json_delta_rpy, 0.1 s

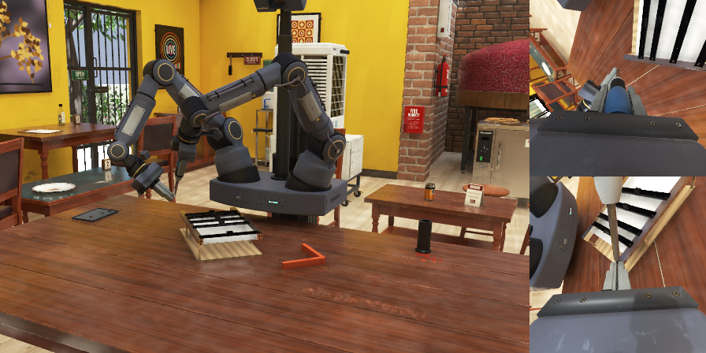R 385 -225 119, -27 73 -63, 93 1 -38, 1. L 433 -147 236, -33 -47 -82, 67 50 -55, 34. Base. Camera 1743 776 535, -88 -42 -20, -44 90 2

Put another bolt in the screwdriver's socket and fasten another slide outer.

{"right": {"position": {"x": 0.2, "y": -0.2, "z": 0.5}, "grip": 0.03}, "left": {"position": {"x": -0.2, "y": -0.4, "z": 0.4}, "rotation": {"roll": -1.3, "pitch": -1.9, "yaw": -3.7}, "grip": 0.22}}
